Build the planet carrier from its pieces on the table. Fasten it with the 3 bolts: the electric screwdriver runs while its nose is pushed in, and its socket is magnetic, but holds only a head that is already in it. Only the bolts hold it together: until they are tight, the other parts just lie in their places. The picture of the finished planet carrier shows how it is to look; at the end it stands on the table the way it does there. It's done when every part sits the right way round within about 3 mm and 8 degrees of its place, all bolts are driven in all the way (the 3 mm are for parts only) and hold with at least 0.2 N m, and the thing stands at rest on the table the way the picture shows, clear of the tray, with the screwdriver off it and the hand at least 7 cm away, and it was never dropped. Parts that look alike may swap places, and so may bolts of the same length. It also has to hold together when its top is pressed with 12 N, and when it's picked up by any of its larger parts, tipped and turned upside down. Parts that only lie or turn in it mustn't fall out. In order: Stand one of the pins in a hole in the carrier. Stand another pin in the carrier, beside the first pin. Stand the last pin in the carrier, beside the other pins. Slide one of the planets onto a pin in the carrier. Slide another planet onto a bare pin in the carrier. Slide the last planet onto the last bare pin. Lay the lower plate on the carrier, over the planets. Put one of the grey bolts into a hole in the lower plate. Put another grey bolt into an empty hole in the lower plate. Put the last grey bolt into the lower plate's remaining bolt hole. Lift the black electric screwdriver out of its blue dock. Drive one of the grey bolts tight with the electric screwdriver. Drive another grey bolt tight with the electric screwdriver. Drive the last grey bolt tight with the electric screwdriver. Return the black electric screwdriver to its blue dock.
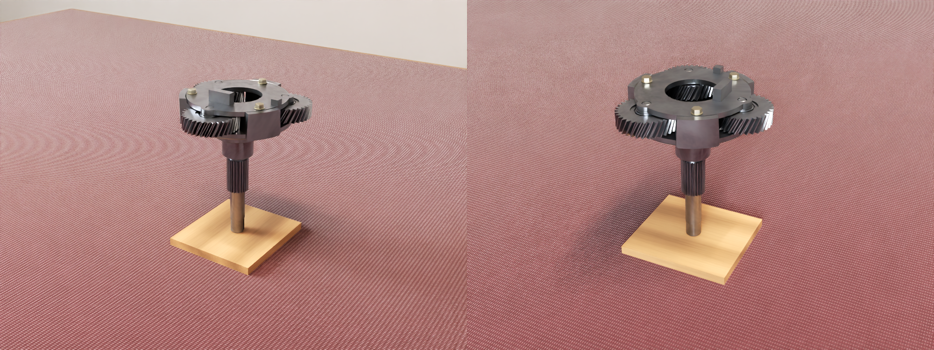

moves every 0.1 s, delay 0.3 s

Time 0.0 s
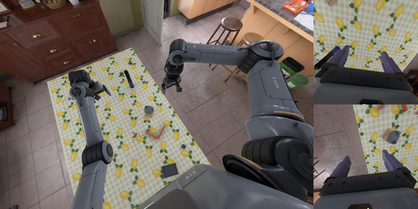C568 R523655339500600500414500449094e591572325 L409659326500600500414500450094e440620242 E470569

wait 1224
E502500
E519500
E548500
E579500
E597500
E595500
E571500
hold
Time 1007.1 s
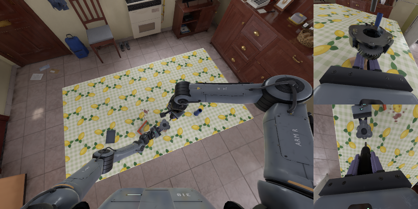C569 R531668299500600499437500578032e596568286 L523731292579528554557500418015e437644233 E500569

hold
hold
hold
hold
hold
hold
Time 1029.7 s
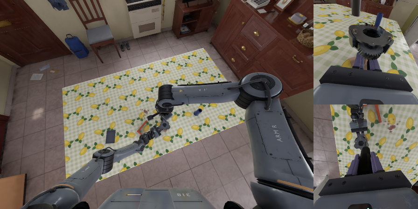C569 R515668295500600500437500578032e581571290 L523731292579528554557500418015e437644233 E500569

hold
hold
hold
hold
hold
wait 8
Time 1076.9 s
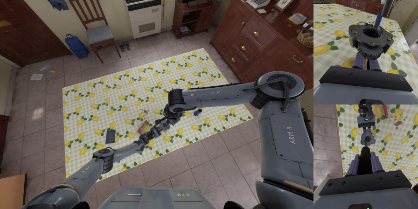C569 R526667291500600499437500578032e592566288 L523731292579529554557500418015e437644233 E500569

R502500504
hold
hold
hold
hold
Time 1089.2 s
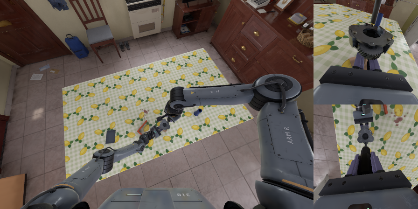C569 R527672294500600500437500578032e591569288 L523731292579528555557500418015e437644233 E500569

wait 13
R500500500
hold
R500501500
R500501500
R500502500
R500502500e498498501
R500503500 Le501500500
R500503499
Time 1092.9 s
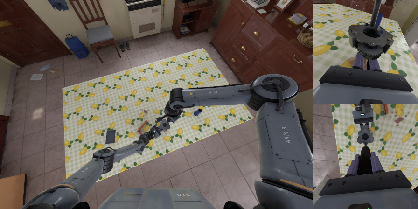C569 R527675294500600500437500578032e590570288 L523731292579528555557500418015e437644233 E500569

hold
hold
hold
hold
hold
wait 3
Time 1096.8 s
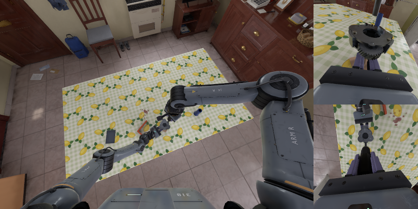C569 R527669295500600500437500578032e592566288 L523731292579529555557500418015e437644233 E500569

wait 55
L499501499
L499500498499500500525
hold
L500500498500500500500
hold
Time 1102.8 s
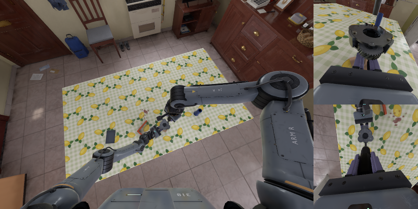C569 R527669294500600500437500578032e592566288 L523731292579529554557500418015e437644233 E500569

L500500499
hold
hold
hold
hold
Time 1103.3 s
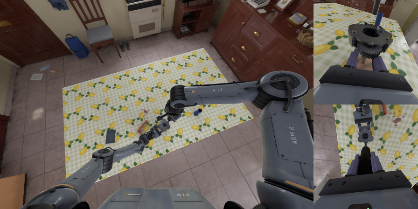C569 R527669295500600500437500578032e592566288 L523731292579529555557500418040e437644233 E500569

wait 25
R501496500 L497500499
R501493500 L494500496
R506491503500502500500 L488500492
R513489505500506500500 L482499488
R523491509500510500500 L478499485
R532495513500513500500 L477500483
R538499515500515500500 L476500483
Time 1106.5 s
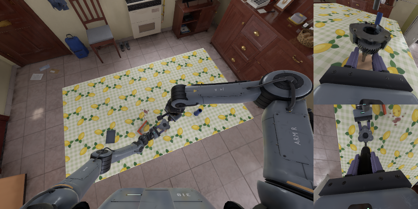C569 R529666295500600500439500579032e595564287 L519731289579529555557500418040e431644232 E500569

R541500516500517500500 L475500483
R542501517500518500500 L473499485498500501500
R542502517500517499500 L471498489496499501500
R542501517500517499500 L465495496493498502500
R542500517500518500500 L459493501489497504500
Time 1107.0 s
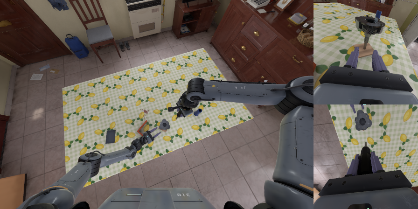C569 R546664302499600500460500592032e608563281 L506731281579529554557500418040e420642228 E500569

R542500518501518500500 L455491506486496505500
R542501517500517500500 L453491508484496506500
R542501516500517500500e513498488 L453490509484495506500
R541501517500517499500 L452489510484494506500e464465508
R541501517501517499500e509500491 L452490509484494507500
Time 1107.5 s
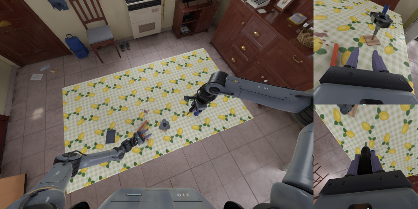C569 R569666311500600500494500600032e622564271 L486728279574543552561490422040e399632230 E500569

R539503514500516500500 L452491508485494507500e468469503
R534502514501513500500e505500495 L453490509485493507500
R525507508500510500500 L453491508485492507500e477472501
R514505507501506500500e500500501 L451489510486492508500
R506507502 L452490509486492508500e483476500
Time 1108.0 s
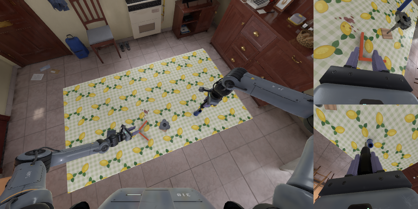C569 R586672319500600500529500596032e620570263 L448726284560569541573475436040e369614234 E500569

R502501503e499498502 L452488510486491508500
L452489508486491509500
R500497501500501500500 L451488509487490509500
L451490510488490509500
L451489509488490510500
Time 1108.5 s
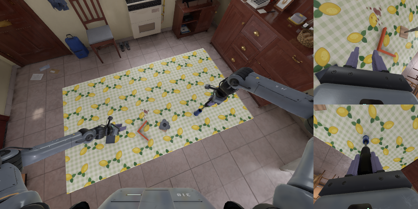C569 R600671323500600500535500594032e628566265 L429716288542586529586473457040e368595233 E500569

L451487510488490511500
L451488510489490511500
L451489509489489511500
L455489507490490510500
L460489508492491509500
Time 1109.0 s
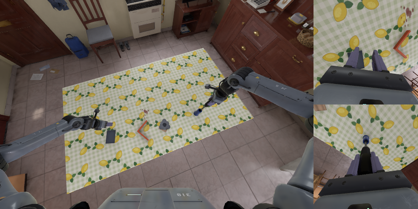C569 R600671323500600500536500593032e628566265 L404709292522596515596481479040e366589235 E500569

L469492506494493508500
L480495504496496505500
L491498502498498503500
hold
hold
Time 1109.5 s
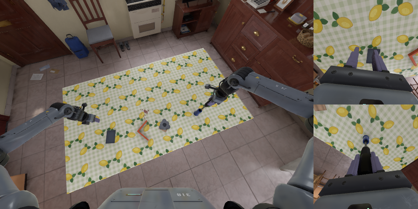C569 R600671323500600500536500593032e628566265 L380703296502600501600498499040e368586240 E500569

hold
hold
hold
hold
hold
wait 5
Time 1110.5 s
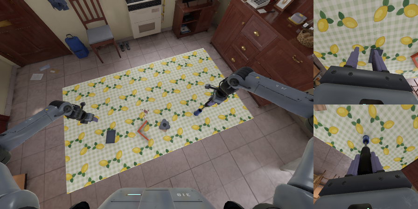C569 R600671323500600500536500593032e628566265 L379703297500600500600500500040e368587241 E500569

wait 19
R500501500
R499504500
R499511500
R500519501
R500527500
R500533500
R500534500
R500533501
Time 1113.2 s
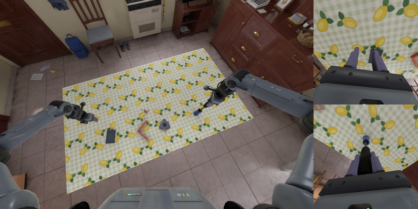C569 R600678323500600500536500593032e626571267 L379703297500600500600500500040e368587241 E500569

R500527501
R500521500
R501515500
R501510500
R500506500
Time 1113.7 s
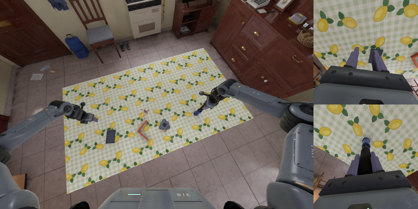C569 R599695323500600500536501593032e621579269 L379703297500600500600500500040e368587241 E500569

R500504500500500500521
hold
hold
hold
hold
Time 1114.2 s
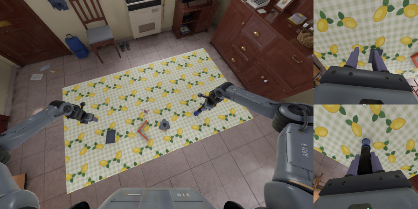C569 R600701323500600500536500593032e619582270 L379703297500600500600500500040e368587241 E500569

hold
hold
hold
hold
hold
hold
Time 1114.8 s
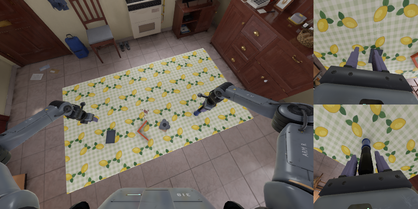C569 R599701323500600500536500593053e619582270 L379703297500600500600500500040e368587241 E500569

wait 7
R500498501
R500494501
R500487500
R500480500
R500474500
R500470500
R500468500
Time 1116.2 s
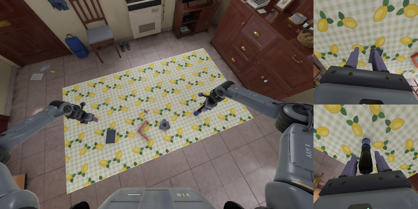C569 R599697323500600500536500593053e620581270 L379703297500600500600500500040e368587241 E500569

R500467500
R500470500
R500475500
R499481500
R500488500
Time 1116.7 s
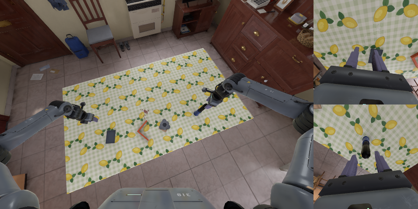C569 R599679323500600500536500593053e626572267 L379703297501600500600499500040e368587241 E500569

R500494500
hold
hold
hold
hold
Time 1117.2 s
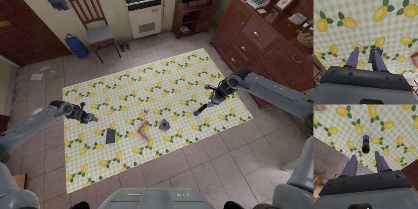C569 R599672323500600500536500593053e628568265 L379703297501600500600499500040e368587241 E500569

hold
hold
hold
hold
hold
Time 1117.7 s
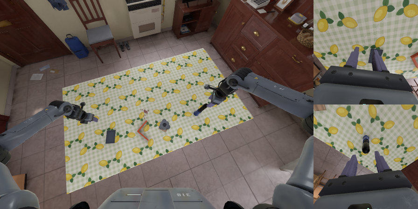C569 R599672323500600500536500593053e628568265 L379703297500600500600500500040e368587241 E500569

hold
hold
hold
hold
hold
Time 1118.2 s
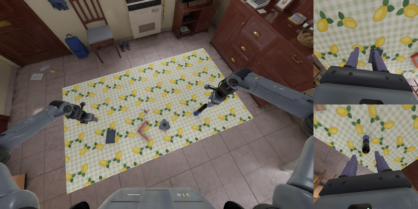C569 R599672323500600500536500593053e628568265 L379703297500600500600500500040e368587241 E500569

done
